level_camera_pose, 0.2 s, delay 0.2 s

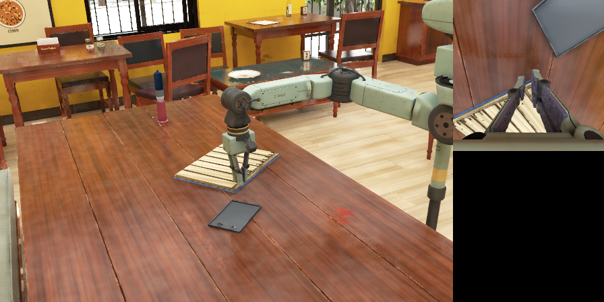R 14 640 1298, 2 100 2, -87 3 -49, 11. Base. Camera 690, -2 39 92, 100 5 0
R503660574502600502413503451011 B500500500

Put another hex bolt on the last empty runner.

R503660565502600498400502500011
